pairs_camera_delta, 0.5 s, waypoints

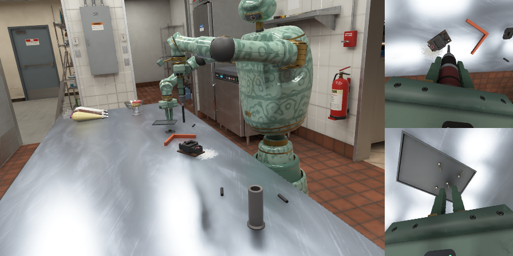R -146 -62 1825, 9 96 28, 85 -22 47, 14. L -50 -166 1279, 6 96 29, 0 -29 96, 34. Base. Camera 480, -8 -96 -28

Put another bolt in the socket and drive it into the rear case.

R: position x=+1 y=+5 z=+1 rotation rx=-0.2 ry=-0.2 rz=+0.4 grip=-2 | L: position x=+0 y=-1 z=+0 grip=-10 | base forward=+0 left=+0 turn_left=+0.0
